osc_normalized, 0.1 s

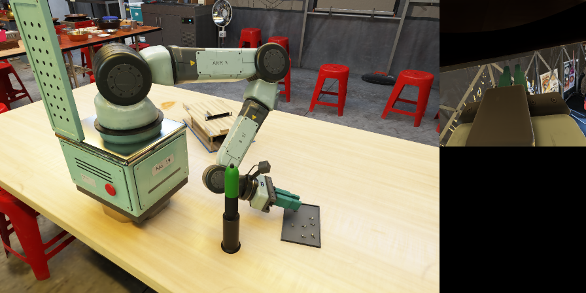R 189 -407 37, 49 -79 -36, 85 53 0, 11. Camera -430 -567 579, 72 46 -51, 54 -84 -1

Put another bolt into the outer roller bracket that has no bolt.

[0.000, 0.000, -0.015, 0.000, 0.000, 0.000, 0.77]
